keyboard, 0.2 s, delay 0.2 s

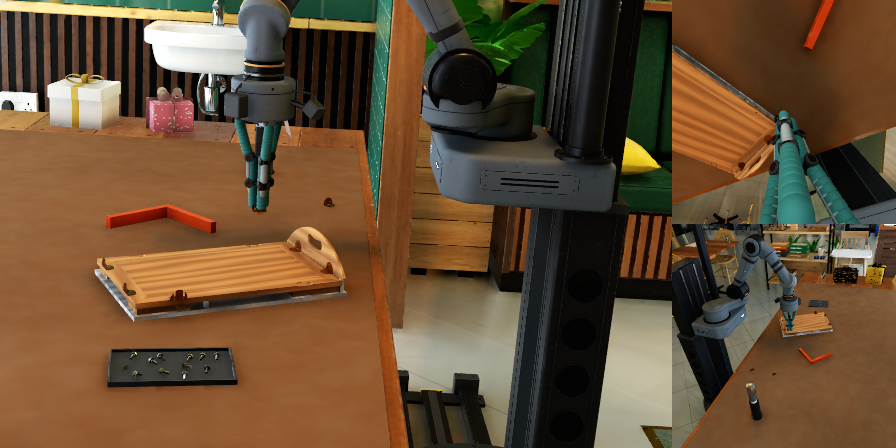R -97 444 1644, 1 100 1, -36 -1 93, 4. Base. Camera 528, 2 28 96, 100 -6 0

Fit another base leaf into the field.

> a2 r1 s6 q1 x3
